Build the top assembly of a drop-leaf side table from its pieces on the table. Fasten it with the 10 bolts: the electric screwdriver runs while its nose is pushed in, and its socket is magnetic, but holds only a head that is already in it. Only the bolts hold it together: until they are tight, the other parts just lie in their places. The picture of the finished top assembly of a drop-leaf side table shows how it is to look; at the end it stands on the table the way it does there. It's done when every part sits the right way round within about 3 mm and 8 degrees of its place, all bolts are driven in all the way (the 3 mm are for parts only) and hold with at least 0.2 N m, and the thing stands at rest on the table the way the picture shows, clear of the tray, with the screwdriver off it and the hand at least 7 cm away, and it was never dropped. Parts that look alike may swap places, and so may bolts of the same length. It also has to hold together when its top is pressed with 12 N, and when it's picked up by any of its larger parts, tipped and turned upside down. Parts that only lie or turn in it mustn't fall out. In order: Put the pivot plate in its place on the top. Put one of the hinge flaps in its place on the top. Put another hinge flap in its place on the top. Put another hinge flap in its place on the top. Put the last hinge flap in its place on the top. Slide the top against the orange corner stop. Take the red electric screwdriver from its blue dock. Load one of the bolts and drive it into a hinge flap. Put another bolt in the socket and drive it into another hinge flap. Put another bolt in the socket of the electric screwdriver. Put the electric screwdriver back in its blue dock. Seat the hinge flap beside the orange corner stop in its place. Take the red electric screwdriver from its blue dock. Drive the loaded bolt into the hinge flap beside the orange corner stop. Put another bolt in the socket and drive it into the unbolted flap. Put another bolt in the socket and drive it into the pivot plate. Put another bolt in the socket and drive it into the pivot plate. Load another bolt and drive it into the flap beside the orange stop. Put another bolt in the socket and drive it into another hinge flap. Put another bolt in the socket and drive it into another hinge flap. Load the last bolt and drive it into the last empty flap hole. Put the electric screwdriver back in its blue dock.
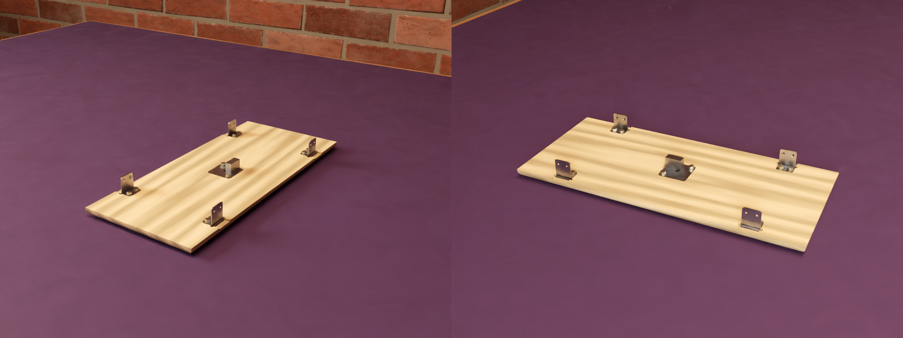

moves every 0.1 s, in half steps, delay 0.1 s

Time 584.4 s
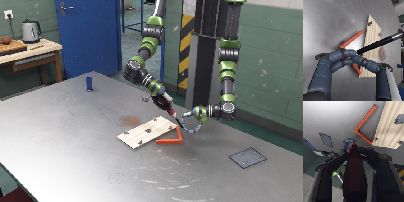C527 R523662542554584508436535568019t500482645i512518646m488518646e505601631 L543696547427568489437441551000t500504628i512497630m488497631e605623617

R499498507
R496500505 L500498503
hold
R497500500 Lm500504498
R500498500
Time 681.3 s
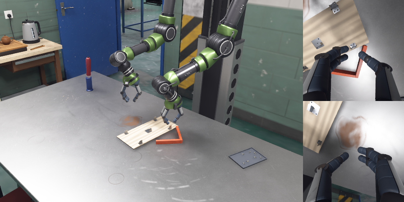C527 R474681602498600495401499516022t500480645i512519646m488519646e522604660 L529695567496599516598500521024t500521646i512480647m488480647e585600583

R422444591503550500500t500497500i500503500m500503500
R424444593503552500500
R425446591502552501500t500498500i500503500m500503500
R425446591500552500500
R426448590500552500500t500497500i500503500m500503500
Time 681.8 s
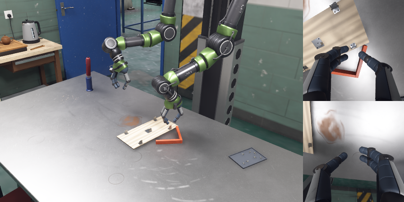C527 R458670620497600497413499550029t500476645i512522647m488523646e523604664 L529695567496599516598500521024t500521646i512480647m488480647e585600583

R423448590501552498500t500498500
R425450591501552498500t500497500i500503500m500503500
R423452590503552500500
R425454591503552500500t500497500i500503500m500503500
R428454594503552500500
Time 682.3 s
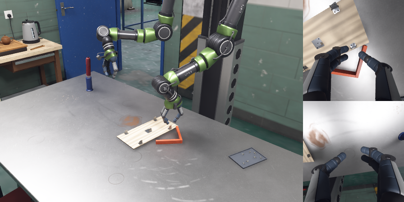C527 R443660637498600498436500577036t500473645i512526647m488526647e519604666 L529695567496599516598500521024t500521646i512480647m488480647e585600583

R428454594500554500500t500497500i500503500m500503500
R427458595500554500500 L503498500
R425460594500554500500t500497500i500503500m500503500
R424462595501554498500
R423462597501554498500t500497500i500503500m500503500
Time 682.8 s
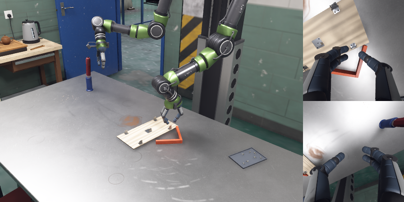C527 R427652656498600498469501595044t500469645i512530647m488530647e510603669 L529695567496599516598500521024t500521646i512480647m488480647e585600583

R421462596501554498500
R422464594501554498500t500497500i500503500m500503500
R421466596503554500500
R422468594502554501500t500497500i500503500m500503500
R425474591502552501500t500498500
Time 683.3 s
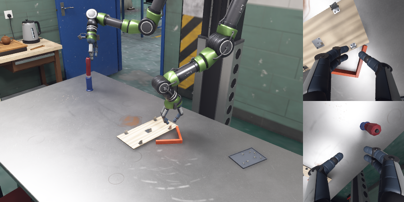C527 R411646675500600500506500600051t500465645i512533647m488533647e498599675 L529695567496599516598500521024t500521646i512480647m488480647e585600583

R434482583500546500500
R447494568500538500500
R463506550502528501500
R480516530502518501500
R491518516
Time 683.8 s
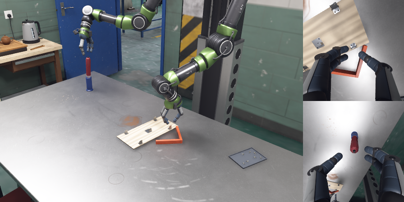C527 R399644689500600500533500594054t500464645i512535647m488535647e488593681 L529695567496599516598500521024t500521646i512480647m488480647e585600583

R500514506
R503506503
hold
hold
hold
hold
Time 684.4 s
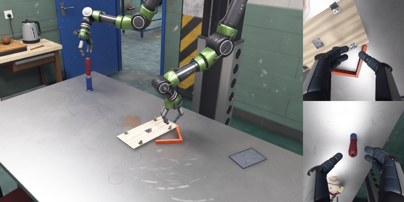C527 R398646690500600500536500593054t500464645i512535647m488535647e487593682 L529695567496599516598500521024t500521646i512480647m488480647e585600583

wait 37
R504502498502502501500
R510508495503506505500
R515520492506512508500
R518536489507516511500
R516552487507516511500
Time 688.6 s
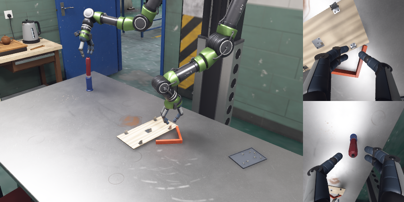C527 R399648689497600502539499592054t500464645i512535647m488535647e490594681 L529695567496599516598500521024t500521646i512480647m488480647e585600583

R512566489508514509500
R506578492505510507500
R501586498
R499588504
R496578507
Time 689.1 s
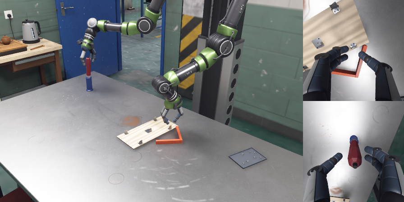C527 R400663688493600506546498589054t500464645i512535647m488535647e495597678 L529695567496599516598500521024t500521646i512480647m488480647e585600583

R498562509
R500538506
hold
R504504501502502501500
hold
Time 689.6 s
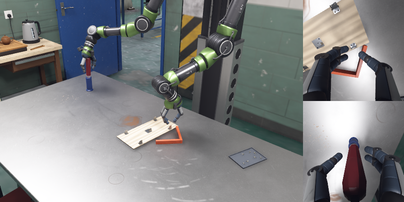C527 R399673689493600506547498588054t500464645i512535647m488535647e492596679 L529695567496599516598500521024t500521646i512480647m488480647e585600583

hold
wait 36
R501498498
R501500498
R501504498
R503506500
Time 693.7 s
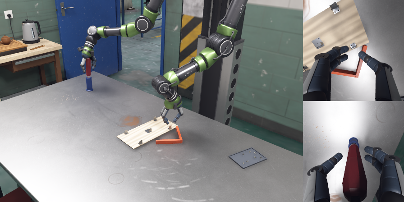C527 R399674689493599507547498588054t500464645i512535647m488535647e493596679 L529695567496599516598500521024t500521646i512480647m488480647e585600583

R504508501
R504506501
R504506501
R503496500
R503496500
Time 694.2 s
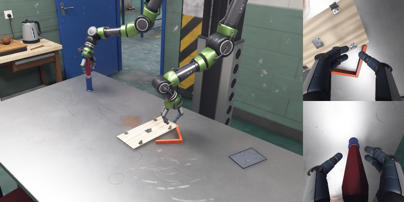C527 R399675689492599507547498588054t500464645i512535647m488535647e492596679 L529695567496599516598500521024t500521646i512480647m488480647e585600583

hold
hold
hold
hold
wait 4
Rt500501500i500499500m500499500
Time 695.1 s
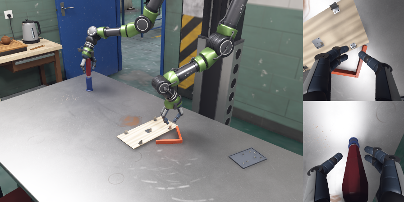C527 R399674689493600507547498588054t500464645i512535647m488535647e492596679 L529695567496599516598500521024t500521646i512480647m488480647e585600583

R504498501t500509500i500491500m500491500
Rt500512500i500488500m500488500
Rt500512500i500488500m500488500
Rt500512500i500488500m500488500
Rt500511500i500488500m500488500
Rt500506499i500495499m500495499
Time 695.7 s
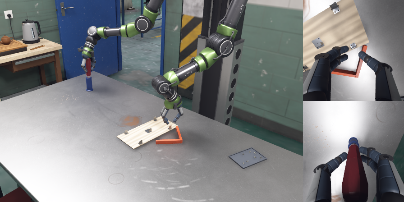C527 R399674689493600507547498588024t500479646i512520647m488520647e492596679 L529695567496599516598500521024t500521646i512480647m488480647e585600583

Rt500512495i500490496m500492497
Rt500520490i500484493m500486494
Rt500521490m500486494
Rt500522490i500482493m500484494
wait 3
Rt500521491
hold
hold
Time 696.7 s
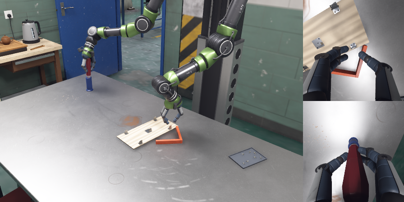C527 R399674689493600507547498588019t500482645i512518646m488517646e492596679 L529695567496599516598500521024t500521646i512480647m488480647e585600583

hold
hold
hold
hold
Ri500481493
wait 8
R503486500
R505468497
R507446498
R508426497
R508414497
R510408495
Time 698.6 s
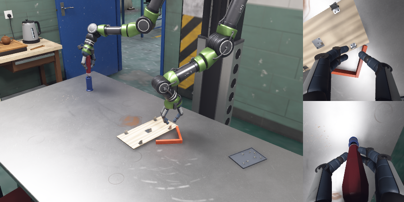C527 R400668689492599507547498588019t500482645i512518646m488517646e495597678 L529695567496599516598500521024t500521646i512480647m488480647e585600583

R510408495
R510408495
R511418496
R510428498
R508448497
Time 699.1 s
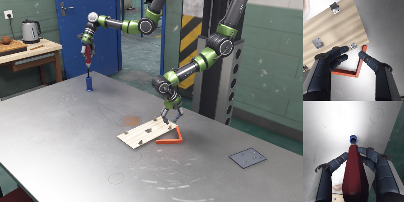C527 R401651688492599507547498588019t500482645i512518646m488517646e497598677 L529695567496599516598500521024t500521646i512480647m488480647e585600583

hold
hold
R503492500
hold
hold
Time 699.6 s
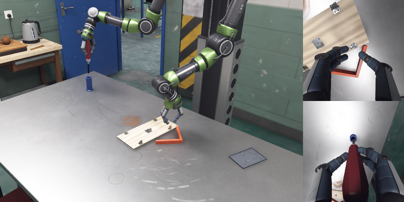C527 R401645687493600507547498588019t500482645i512518646m488517646e497598677 L529695567496599516598500521024t500521646i512480647m488480647e585600583

hold
hold
hold
hold
hold
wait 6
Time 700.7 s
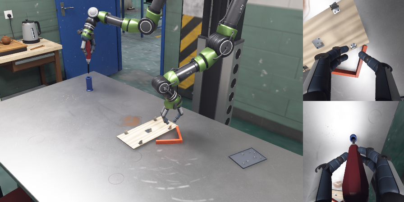C527 R401645687493600507547498588019t500482645i512518646m488517646e497598677 L529695567496599516598500521024t500521646i512480647m488480647e585600583

Ri500481492
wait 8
Lt500501500i500499500
Lt500509503i500491503m500491503
Lt500527505i500476504m500477504
Lt500541502i500459502m500459502
Lt500541498i500459498m500459498
